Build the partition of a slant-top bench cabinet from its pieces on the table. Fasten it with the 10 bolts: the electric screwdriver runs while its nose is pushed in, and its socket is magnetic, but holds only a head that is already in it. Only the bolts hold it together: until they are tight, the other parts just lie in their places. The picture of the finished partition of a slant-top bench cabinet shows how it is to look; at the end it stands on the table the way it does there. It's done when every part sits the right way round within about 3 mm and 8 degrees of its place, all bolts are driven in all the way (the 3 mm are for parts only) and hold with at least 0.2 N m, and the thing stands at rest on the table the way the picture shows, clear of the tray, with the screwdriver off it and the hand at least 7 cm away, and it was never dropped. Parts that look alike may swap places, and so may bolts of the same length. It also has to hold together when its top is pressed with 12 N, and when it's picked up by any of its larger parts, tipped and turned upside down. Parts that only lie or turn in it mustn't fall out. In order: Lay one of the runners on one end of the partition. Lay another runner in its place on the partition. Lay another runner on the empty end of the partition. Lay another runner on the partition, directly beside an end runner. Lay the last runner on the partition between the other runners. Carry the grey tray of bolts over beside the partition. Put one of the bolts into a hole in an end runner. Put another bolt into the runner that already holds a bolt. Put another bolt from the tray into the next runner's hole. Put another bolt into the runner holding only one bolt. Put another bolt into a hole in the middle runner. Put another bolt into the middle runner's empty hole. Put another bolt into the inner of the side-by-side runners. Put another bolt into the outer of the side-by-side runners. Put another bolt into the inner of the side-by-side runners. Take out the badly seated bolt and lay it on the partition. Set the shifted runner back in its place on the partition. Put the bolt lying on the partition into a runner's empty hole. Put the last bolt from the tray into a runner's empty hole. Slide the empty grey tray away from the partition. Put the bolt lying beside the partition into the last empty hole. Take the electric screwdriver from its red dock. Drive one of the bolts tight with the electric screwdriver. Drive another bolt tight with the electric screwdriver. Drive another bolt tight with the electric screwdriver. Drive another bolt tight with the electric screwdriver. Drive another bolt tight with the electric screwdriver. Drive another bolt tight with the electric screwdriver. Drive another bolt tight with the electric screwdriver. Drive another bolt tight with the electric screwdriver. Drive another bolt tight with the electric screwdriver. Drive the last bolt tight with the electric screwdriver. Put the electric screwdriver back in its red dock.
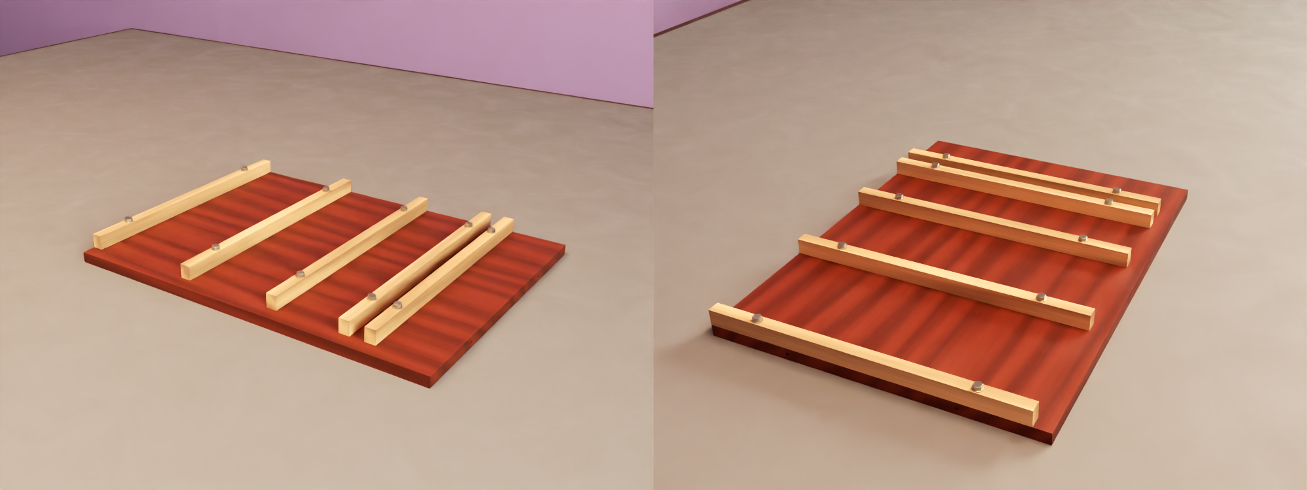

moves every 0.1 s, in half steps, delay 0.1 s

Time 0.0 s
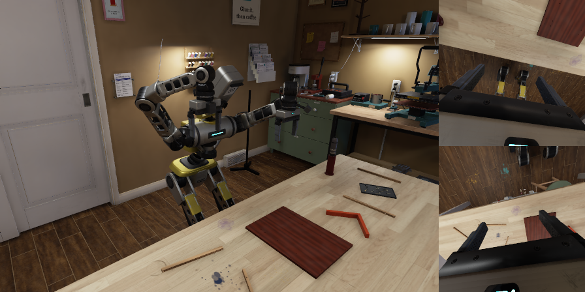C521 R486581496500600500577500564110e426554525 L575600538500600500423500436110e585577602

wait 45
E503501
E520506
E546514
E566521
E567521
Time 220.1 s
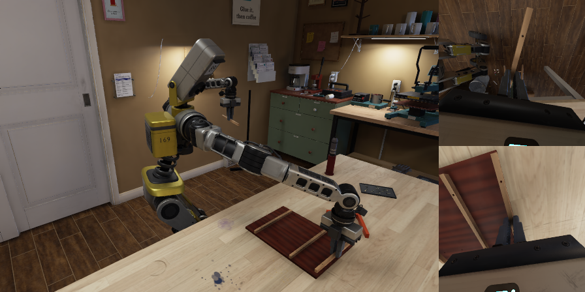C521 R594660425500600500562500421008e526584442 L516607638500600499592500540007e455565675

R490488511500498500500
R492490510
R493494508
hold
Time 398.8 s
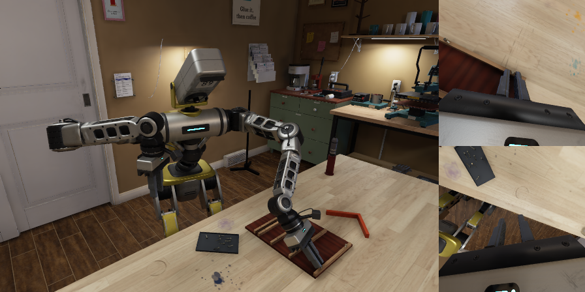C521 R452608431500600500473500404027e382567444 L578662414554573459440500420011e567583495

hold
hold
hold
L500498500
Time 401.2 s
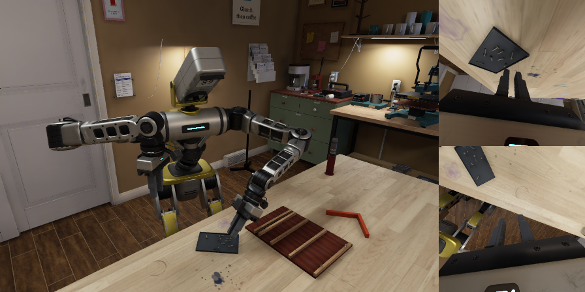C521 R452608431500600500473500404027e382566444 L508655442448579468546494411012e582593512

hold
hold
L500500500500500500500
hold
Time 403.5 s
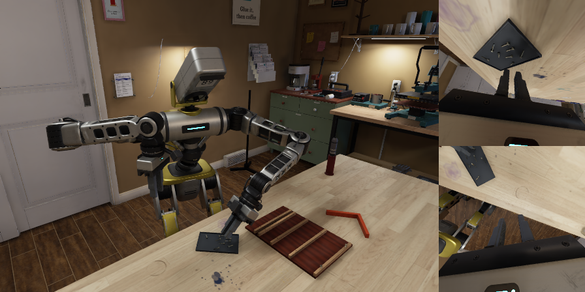C521 R452608431500600500473500404027e382566444 L504657442444577469548500412012e581597512

L479526488500498500500
L481526489
L484520491
L489514491
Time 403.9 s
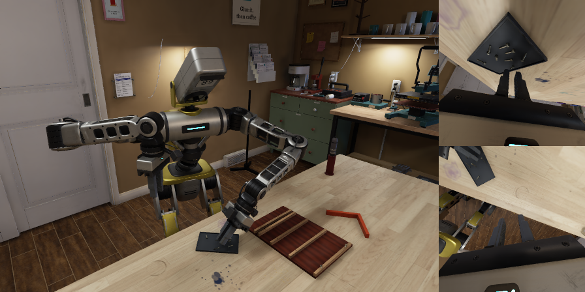C521 R452608431500600500473500404027e382566444 L499663439444577469549500413012e577600507

L490512494
L493508496
L495504497
L496502500
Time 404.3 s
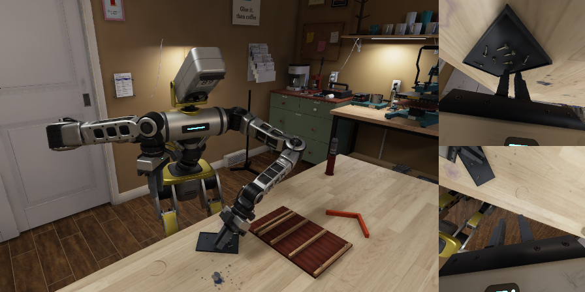C521 R452608431500600500473500404027e382566444 L497665438444577468549500413012e575601506

L497502505
L495500509
L496500507
L497498505
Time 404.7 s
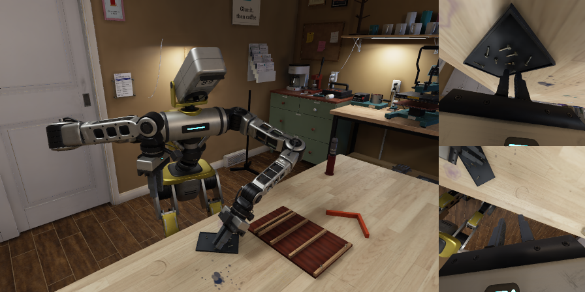C521 R452608431500600500473500404027e382566444 L496665439444576469549500413012e575602506

hold
L502500501
L504504498
L502506497
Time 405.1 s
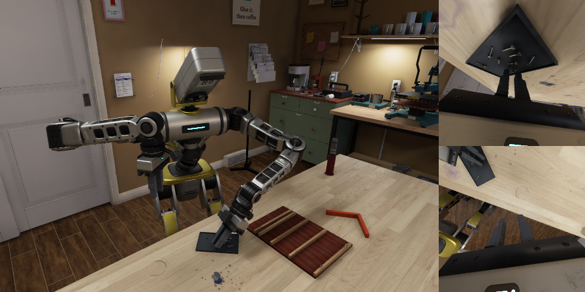C521 R452608431500600500473500404027e382566444 L496665440444577468549500413012e575601506

L498506499
L500504500
hold
hold
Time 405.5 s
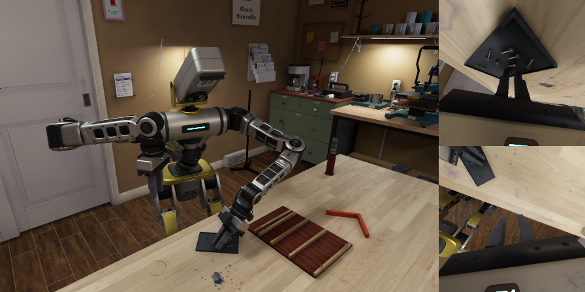C521 R452608431500600500473500404027e382566444 L496666439444577469549500413012e575602506

L500500500500500500488
hold
hold
hold
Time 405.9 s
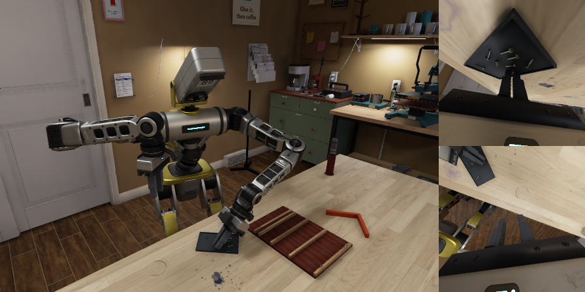C521 R452608431500600500473500404027e382566444 L497666439444577468549500413006e575602506

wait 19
L500494500
L502488501
L504476500498500499500
L506466501497502498500
L523464504492508491500
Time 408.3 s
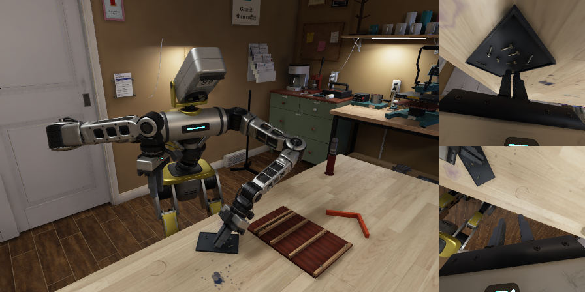C521 R452608431500600500473500404027e382566444 L497662440444576468549499413006e577600507

L544468507485514482500
L570480515476522473500
L589488521468528463500e539462548
L601492521468532456500
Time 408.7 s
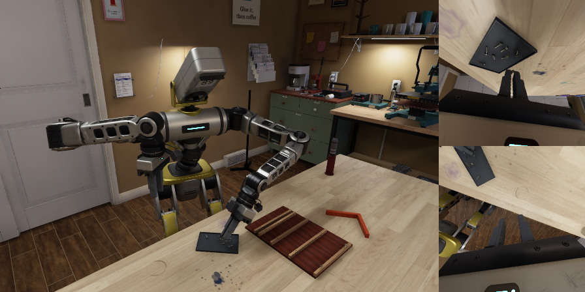C521 R452608431500600500473500404027e382566444 L509657442453580463535479409006e584592515

L605494518469534454500
L606492517471534451500
L604492516473534450500e524470555
L601492516477536448500
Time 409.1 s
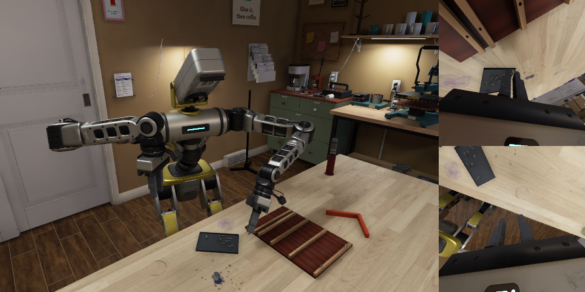C521 R452608431500600500473500404027e382566444 L532655446471583453499451413006e590586528

L601496516480536447500
L601498516482534446500
L602496515485534445500
L604496516489534443500e508484546
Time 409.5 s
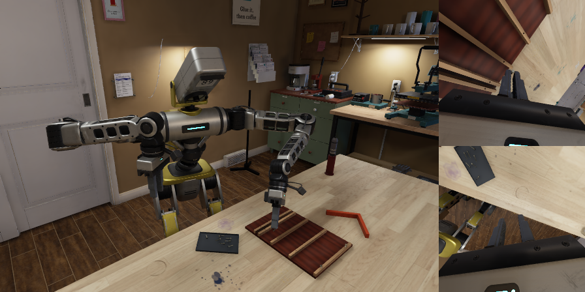C521 R452608431500600500473500404027e382566444 L551654449489583446461446425006e593583537

L604494516492534442500
L604494516494534441500
L603496517497532441500
L592500516500528447500
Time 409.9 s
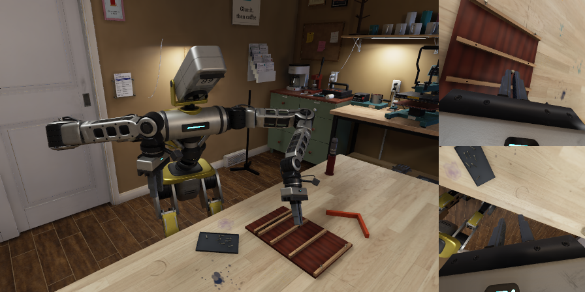C521 R452608431500600500473500404027e382565444 L574653453510580440424467444006e595581547

L579504511503522455500
L556512507502516469500
L532520504499510481500
L516522504501504491500
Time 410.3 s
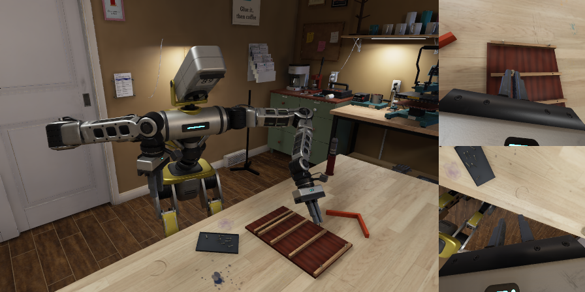C521 R452608431500600500473500404027e382565444 L591653455525574437409496459006e595581552

L505516503
L499510502
hold
hold
